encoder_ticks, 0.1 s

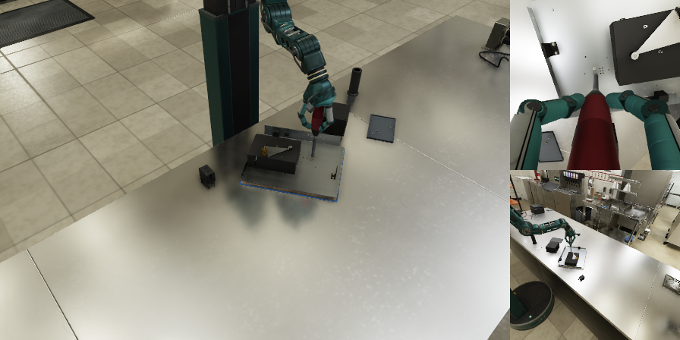R joints 25 20 81 14 -63 160, 530 -181 156, 2 1 -100, -99 12 -2, 28, tips 0 -22 152, 20 12 151, -19 11 152. Torso joints 801. Base. Camera 1154 -1002 932, -54 48 -69, 67 74 0
2334,2278,2973,2210,1332,3866,28,0,-22,152,20,12,151,-19,11,152,801,0,0,2048

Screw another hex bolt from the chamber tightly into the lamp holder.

2335,2279,2962,2213,1343,3863,13,2,2,139,-17,1,128,13,3,134,801,0,0,2048
